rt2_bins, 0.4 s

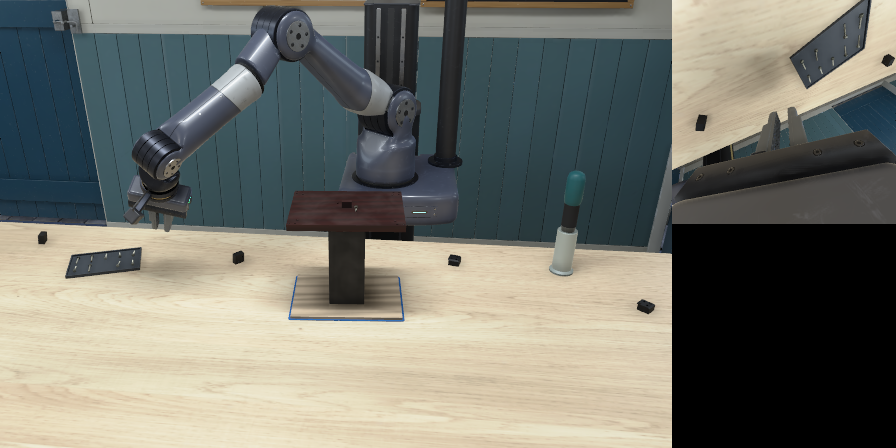R 403 -441 104, -48 -26 -84, 10 -96 24, 14. Base. Camera 1507 50 649, -90 -11 -43, -11 99 -1

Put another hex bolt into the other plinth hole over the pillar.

0 118 73 99 150 169 165 223 128 128 128
